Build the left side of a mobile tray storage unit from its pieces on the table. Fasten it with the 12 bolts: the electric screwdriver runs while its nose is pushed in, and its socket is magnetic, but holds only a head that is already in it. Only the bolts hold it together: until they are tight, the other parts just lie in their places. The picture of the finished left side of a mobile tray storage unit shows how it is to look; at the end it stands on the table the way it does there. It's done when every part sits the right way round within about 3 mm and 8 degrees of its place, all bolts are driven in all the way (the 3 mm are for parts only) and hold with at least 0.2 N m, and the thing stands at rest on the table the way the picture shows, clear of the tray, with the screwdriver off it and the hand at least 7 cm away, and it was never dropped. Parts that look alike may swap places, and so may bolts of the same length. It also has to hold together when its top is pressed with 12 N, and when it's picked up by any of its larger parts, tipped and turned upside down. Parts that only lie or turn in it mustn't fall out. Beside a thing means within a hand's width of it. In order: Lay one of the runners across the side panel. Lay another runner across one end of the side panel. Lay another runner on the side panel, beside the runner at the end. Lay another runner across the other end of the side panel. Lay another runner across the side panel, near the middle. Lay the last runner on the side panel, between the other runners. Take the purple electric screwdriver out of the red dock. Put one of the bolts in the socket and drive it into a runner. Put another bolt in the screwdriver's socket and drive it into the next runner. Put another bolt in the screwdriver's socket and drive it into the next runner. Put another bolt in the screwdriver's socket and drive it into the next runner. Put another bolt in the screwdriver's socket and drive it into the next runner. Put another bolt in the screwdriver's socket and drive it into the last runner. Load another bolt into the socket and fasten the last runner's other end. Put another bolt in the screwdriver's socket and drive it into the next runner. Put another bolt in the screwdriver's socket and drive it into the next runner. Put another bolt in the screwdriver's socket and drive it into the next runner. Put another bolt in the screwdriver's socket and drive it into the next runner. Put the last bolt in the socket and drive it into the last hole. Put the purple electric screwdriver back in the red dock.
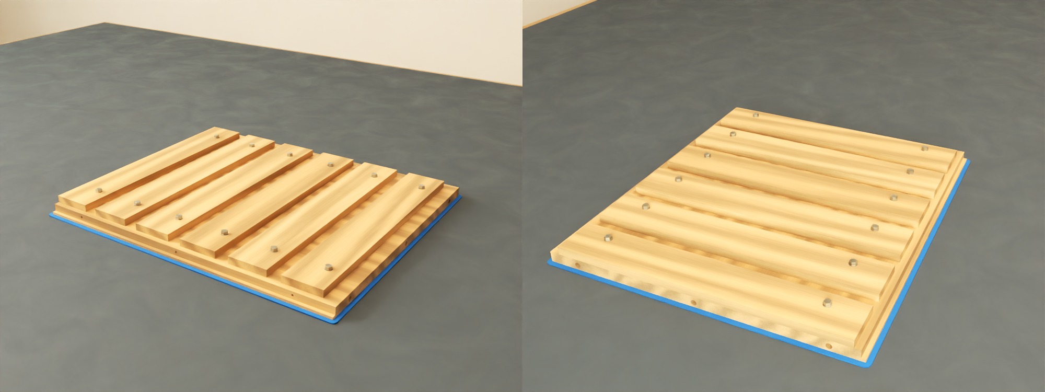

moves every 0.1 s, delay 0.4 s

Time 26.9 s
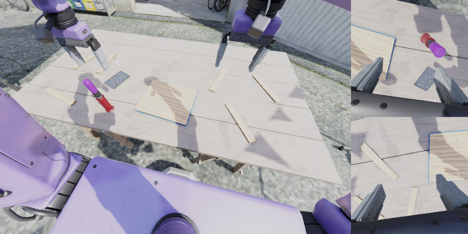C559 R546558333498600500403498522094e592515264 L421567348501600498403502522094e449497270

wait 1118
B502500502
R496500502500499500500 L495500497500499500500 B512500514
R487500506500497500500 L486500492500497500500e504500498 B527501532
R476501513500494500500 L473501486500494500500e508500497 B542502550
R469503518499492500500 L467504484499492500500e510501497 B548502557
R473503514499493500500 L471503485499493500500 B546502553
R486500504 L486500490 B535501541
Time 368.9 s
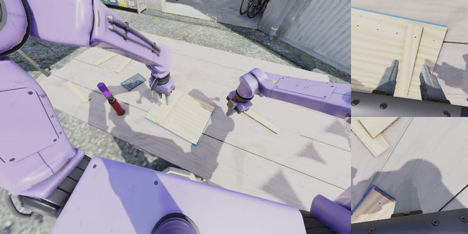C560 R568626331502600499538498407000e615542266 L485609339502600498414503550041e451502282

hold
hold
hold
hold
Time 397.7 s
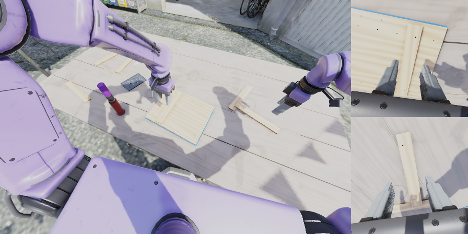C559 R616610327497600500431498428058e626545243 L484609339502600498414503550041e451502283

R499537501
R499529501
R499522500
R499516500
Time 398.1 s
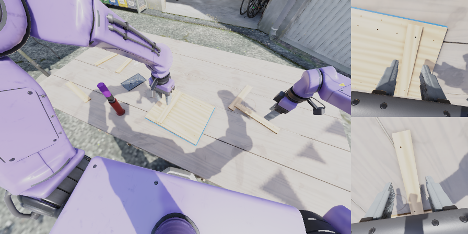C559 R616625327497600499431497428058e627550246 L484609339502600498414503550041e451502283

R500511500
R500507500
hold
hold
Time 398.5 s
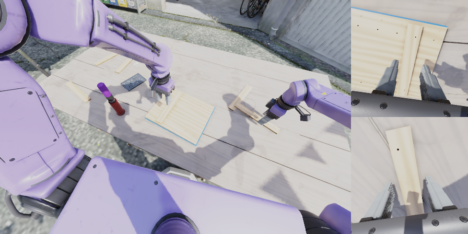C559 R616635327497600499431497428058e627552248 L484609339502600498414503550041e451502283

hold
R500499500500500500460
R500499500500500500460
R500499500500500500460
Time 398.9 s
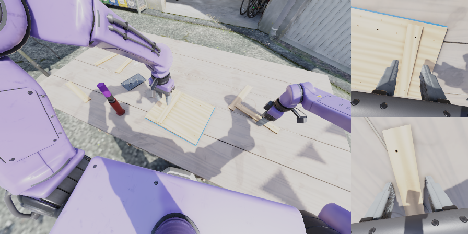C559 R616637327497600500431497428058e627553248 L484609339502600498414503550041e451502283

R499500500500500500463
hold
hold
hold
hold
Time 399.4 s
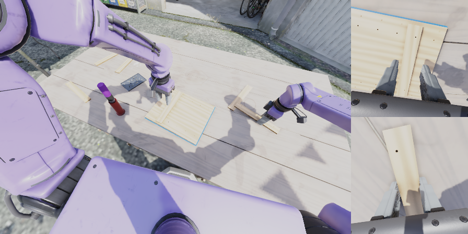C559 R616637327497600500431497428037e627553248 L484609339502600498414503550041e451502283

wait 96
R500499500
R500498500
R500495500
R500490500
R499486500500499500500
R496485500500497500500
R490487500500493500500
R482492500500488500500
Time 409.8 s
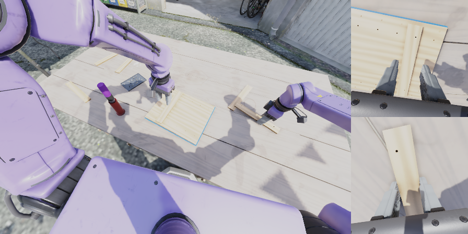C559 R616636327497600500431497428037e627553248 L484609339502600498414503550041e451502283

R476496500500484500500
R472498501500481500500
R470499501500480500500
R469499502500479500500
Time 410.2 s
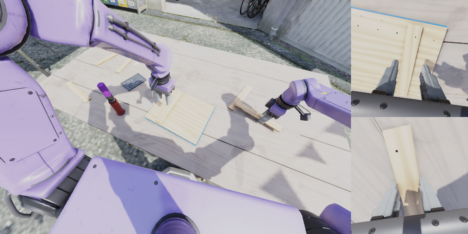C559 R613631328497600500436498423037e627551247 L484609339502600498414503550041e451502283

R469500502500479500500
R470499502500479500500
R470499502500480500500
R470499501500480500500
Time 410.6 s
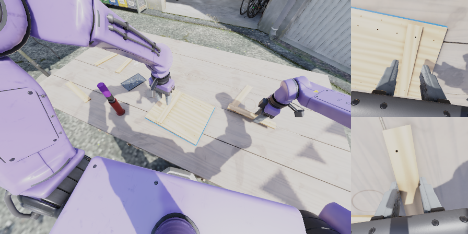C559 R603631328497600499455498411037e625549250 L484609339502600498414503550041e451502283

R469499501500480500500
R469500500500479500500
R469500501500479500500
R469500501500479500500
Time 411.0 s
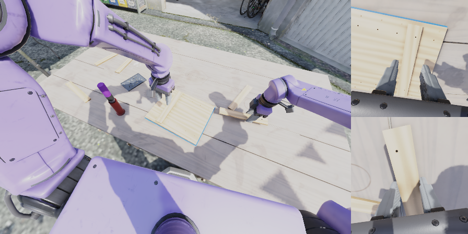C559 R593631329498600498477498403037e623548254 L484609339502600498414503550041e451502283

R469499501500479500500
R470499501500479500500
R470499502500479500500
R470500502500480499500
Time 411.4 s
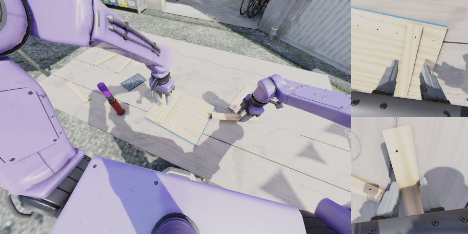C559 R583631329499600498501498400037e620546259 L484609339502600498414503550041e451502283

R470500502500480499500
R470499501500480500500
R469499501500479500500
R469499501500479500500
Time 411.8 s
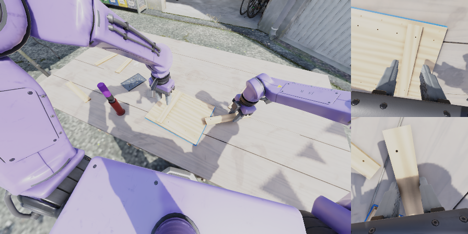C559 R572631330500600497525497403037e616545264 L484609339502600498414503550041e451502283

R469499501500479500500
R470499501500480500500
R470500501500480500500
R470500501500480500500
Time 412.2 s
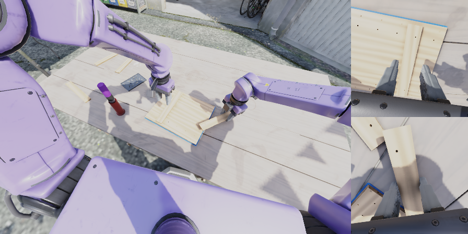C559 R562631330501600497548497412037e611544270 L484609339502600498414503550041e451502283

R470499502501479500500
R470499502501479500500
R471499502501480500500
R474501502500483500500
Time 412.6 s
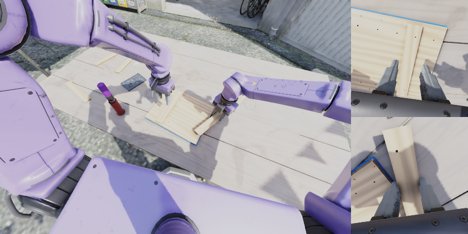C559 R552630330502600498567497426037e606543275 L484609339502600498414503550041e451502283

R479504501500486500500
R488506501
R495506500
R499504500
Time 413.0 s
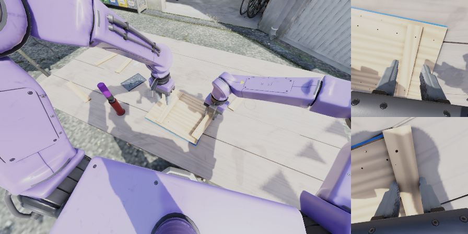C559 R542630331503600499582497443037e600543280 L484609339502600498414503550041e451502283

hold
hold
hold
hold
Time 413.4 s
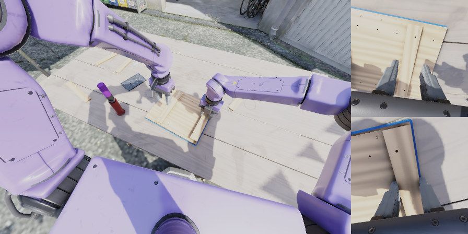C559 R539632331503600499586497449037e598544282 L484609339502600498414503550041e451502283

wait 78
R500501500
R500504499500499500500
R500506499
R500506499
R500505500
R500505500
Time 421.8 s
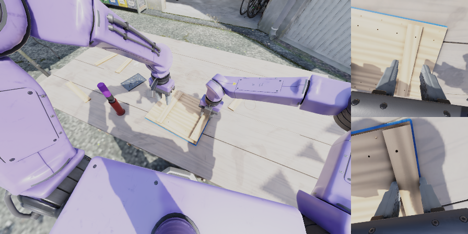C559 R539633331503600499586497449037e598544282 L484609339502600498414503550041e451502283

R500504500
hold
R500502500
hold
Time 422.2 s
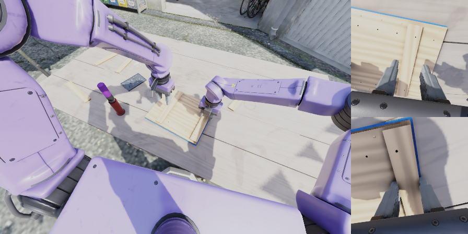C559 R539635331503600499587497450037e598545282 L484609339502600498414503550041e451502283

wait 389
R500502500500500500514
R500502500500500500504
L498500501
L494500502
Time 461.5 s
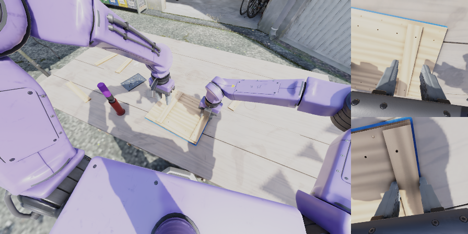C559 R539635331503600499587497450037e598545282 L484609339502600498414503550041e451502283

L486500503
R499500500 L474500506
R499498500 L464500508
R499495500 L458500510
